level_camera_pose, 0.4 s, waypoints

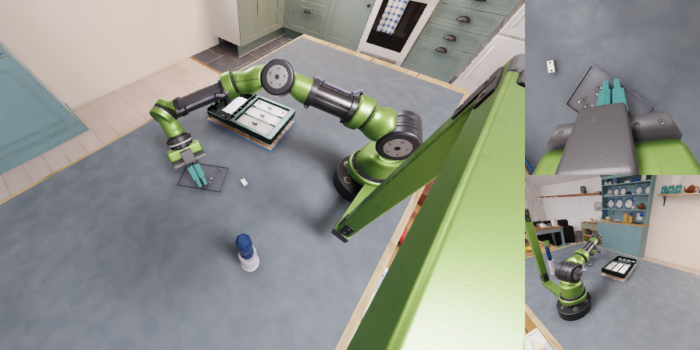R -195 510 308, 31 82 -48, -84 0 -54, 6. Camera 533, 0 84 55, 100 0 0
R451628327531582452416500446006

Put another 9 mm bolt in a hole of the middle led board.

R451628327531582452416500446005
